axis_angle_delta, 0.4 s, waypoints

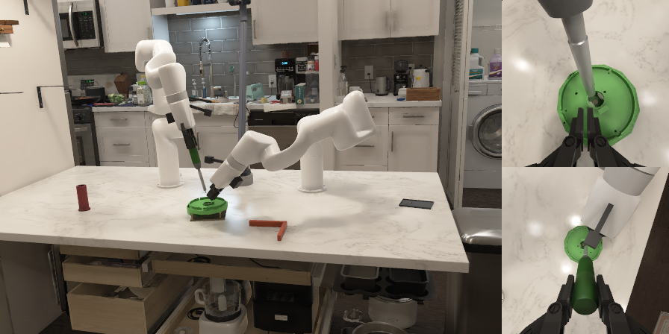R 438 -49 284, -2 23 -97, 98 21 3, 30. L 455 32 95, -9 -64 -77, -96 26 -10, 5. Camera 2055 645 603, -93 -27 -24, -27 96 -5

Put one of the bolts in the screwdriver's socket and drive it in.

right position: -3.2 0.1 0.0; rotation: -0.31 -0.12 0.94 26.9; gripper: 2.0
left position: -0.2 -1.1 -0.7; rotation: -0.67 -0.11 0.73 0.2; gripper: 0.8
